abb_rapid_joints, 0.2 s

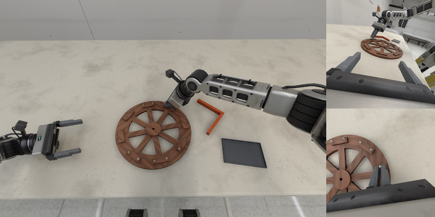R joints 60 23 -86 75 70 -46 -11, 525 -19 39, 25 44 -86, 88 -47 2, 6. L joints 14 63 -55 66 -8 76 -134, 355 308 65, 27 -96 -11, -96 -27 0, 109. Torso joints 442. Base. Head 0 53. Camera 114 0 547, 60 0 -80, 0 -100 0
T_ROB_R: MoveAbsJ [60.2,23.5,-85.7,75.2,69.7,-45.9,-10.9], vmax, fine, tool0;
T_ROB_R: g_MoveTo 5.9;
T_ROB_L: MoveAbsJ [13.7,63.0,-54.8,65.7,-8.3,75.9,-134.3], vmax, fine, tool0;
T_ROB_L: g_MoveTo 108.9;
Set_torso [442.4];
Set_base [0.0,0.0,0.0];
Set_head [0.1,53.0];

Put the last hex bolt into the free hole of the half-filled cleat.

T_ROB_R: MoveAbsJ [60.1,23.6,-86.5,76.6,65.9,-45.2,-8.3], vmax, fine, tool0;
T_ROB_R: g_MoveTo 0.1;
Set_base [-0.1,0.0,0.0];
Set_head [0.0,53.0];
